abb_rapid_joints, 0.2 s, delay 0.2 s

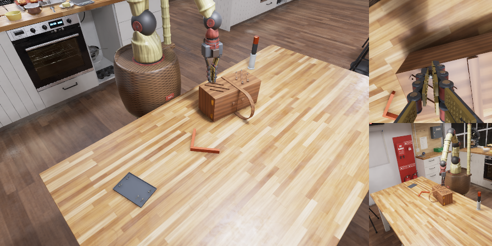R joints -21 -8 38 118 -8 27 52, 398 123 937, 8 -4 -100, 40 92 -1, 6. Torso joints 225. Base. Camera 1090 -684 1587, -55 49 -67, 68 73 -2
MoveAbsJ [-21.3,-7.6,38.4,118.3,-8.1,27.4,52.0], vmax, fine, tool0;
g_MoveTo 5.8;
Set_torso [225.0];
Set_base [0.0,0.0,0.0];

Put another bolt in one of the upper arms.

MoveAbsJ [-21.2,-7.5,38.6,118.3,-8.0,27.1,51.8], vmax, fine, tool0;
g_MoveTo 20.8;
